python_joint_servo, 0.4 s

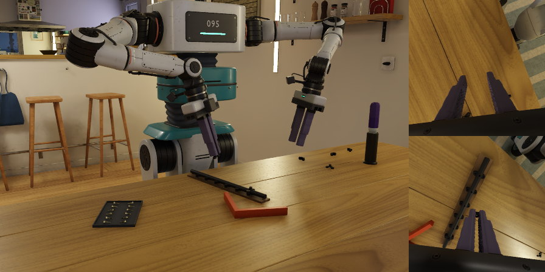R joints 73 47 -104 136 -128 67 -111, 315 -99 98, 17 24 -96, -46 88 14, 7. L joints 97 60 -123 120 -87 59 -50, 333 225 97, -13 -20 -97, -97 24 8, 41. Torso joints 409. Base. Camera 1261 -707 379, -84 51 -20, 52 86 0
right.servo_j([1.277, 0.822, -1.815, 2.366, -2.240, 1.175, -1.936])
right.gripper.move(0.007)
left.servo_j([1.685, 1.055, -2.152, 2.088, -1.521, 1.022, -0.868])
left.gripper.move(0.041)
torso.move(0.409)
base.move(0.000, 0.000, 0.000)

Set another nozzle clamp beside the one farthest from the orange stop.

right.servo_j([1.242, 0.712, -1.810, 2.353, -2.128, 1.380, -1.670])
right.gripper.move(0.000)
left.servo_j([1.641, 1.287, -2.226, 2.292, -1.912, 1.096, -0.623])
torso.move(0.401)
